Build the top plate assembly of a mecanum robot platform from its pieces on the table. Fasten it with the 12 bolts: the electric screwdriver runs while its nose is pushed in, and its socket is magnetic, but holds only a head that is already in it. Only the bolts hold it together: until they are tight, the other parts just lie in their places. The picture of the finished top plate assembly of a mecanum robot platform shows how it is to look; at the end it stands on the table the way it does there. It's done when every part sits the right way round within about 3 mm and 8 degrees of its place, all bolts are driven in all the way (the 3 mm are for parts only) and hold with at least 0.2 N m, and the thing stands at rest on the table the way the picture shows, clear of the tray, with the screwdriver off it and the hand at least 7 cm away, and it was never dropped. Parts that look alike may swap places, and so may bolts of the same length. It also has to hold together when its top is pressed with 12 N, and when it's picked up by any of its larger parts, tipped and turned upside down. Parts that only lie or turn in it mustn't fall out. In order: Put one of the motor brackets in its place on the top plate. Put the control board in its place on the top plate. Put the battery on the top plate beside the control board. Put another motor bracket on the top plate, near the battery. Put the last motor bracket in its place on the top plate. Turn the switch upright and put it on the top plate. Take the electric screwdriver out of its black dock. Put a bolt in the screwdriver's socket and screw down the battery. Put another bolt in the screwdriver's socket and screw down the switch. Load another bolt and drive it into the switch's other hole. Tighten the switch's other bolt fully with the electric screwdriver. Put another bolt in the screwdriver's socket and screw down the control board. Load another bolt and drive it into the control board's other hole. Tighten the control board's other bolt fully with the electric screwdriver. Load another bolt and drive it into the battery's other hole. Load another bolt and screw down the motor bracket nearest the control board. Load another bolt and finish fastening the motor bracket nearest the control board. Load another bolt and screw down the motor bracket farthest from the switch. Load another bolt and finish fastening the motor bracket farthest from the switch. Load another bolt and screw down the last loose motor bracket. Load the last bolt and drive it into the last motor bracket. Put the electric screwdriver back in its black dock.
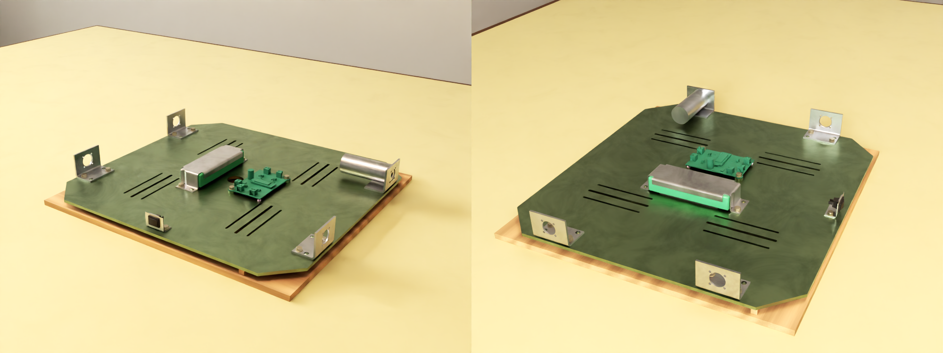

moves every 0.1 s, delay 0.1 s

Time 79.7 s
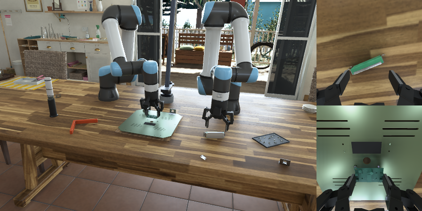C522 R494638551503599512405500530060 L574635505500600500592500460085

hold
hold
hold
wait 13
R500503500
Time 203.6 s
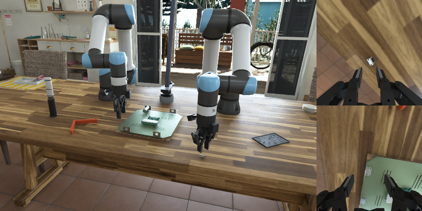C522 R453622518501600499510501599084 L549634459501600502577498564033

R474489519500481501500 L499500500502482499500
R475490519500481501500 L499501500502482499500
R474490519500481501500 L500501500501481498500
R474491519501481501500 L500501500501482498500
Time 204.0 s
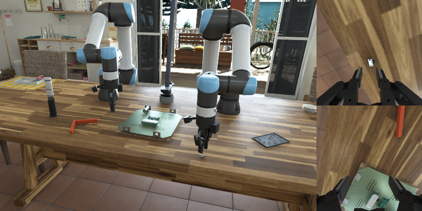C522 R440617527501600499478502597085 L549634459502600505554495584033

R473491519501482501500 L499501500501482498500
R474490520500482501500 L500501500501482498500
R474489520500481500500 L500501500501482498500
R474489519501481501500 L500501500501482498500
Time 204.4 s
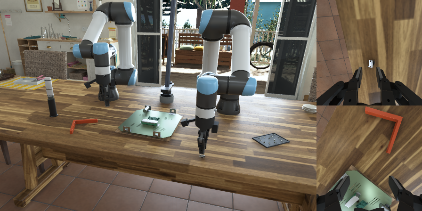C522 R430614534500600499455501589085 L549634459503600507532492594033

R474489519501482501500 L499501500501482498500
R474489519501482501500 L499500500500482498500
R474490519501482501500 L499501500500482498500
R474490520500481501500 L500501501501482498500
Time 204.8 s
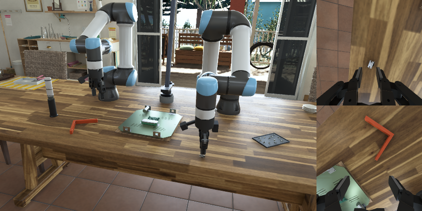C522 R419609543500600499432501573085 L548635459504600509505491599033

R474491520500481501500 L500501500501483497500
R474491520501481501500 L500501500501482497500
R475491518501482501500 L500502501501482497500
R477491516501484501500 L500501500500482497500
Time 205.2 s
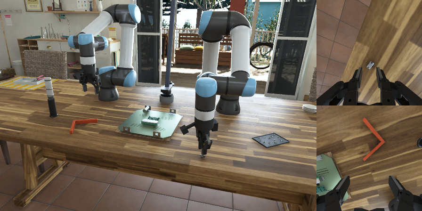C522 R407605551500600499414500550085 L548635459505599511478490597033

R479492515501486501500 L500501500500482497500
R485494511501489500500 L500501500500482497500
R491496507501493500500 L500501499501482497500
R494498504500496501500 L500501500501482497500
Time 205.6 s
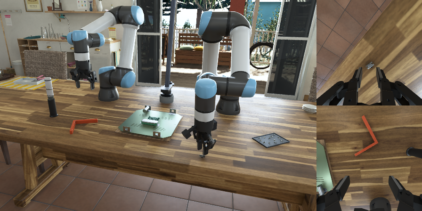C522 R399601558500600499405500531085 L548636459506599513452491587033

R496499503500497501500 L500501500500483497500
R498499502 L499500500500483496500
R499499501501499500500 L499501500500482496500
L500501500500482496500
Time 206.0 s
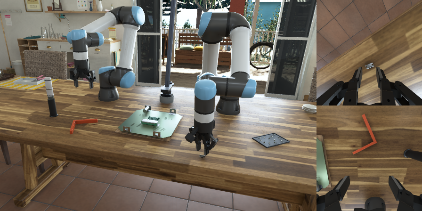C522 R397601559499600499403499526085 L548636459507598516427494568033

R499500500 L500502500500483496500
L500501500500485497500
R500500500 L500501500500487497500
L500500500500490498500
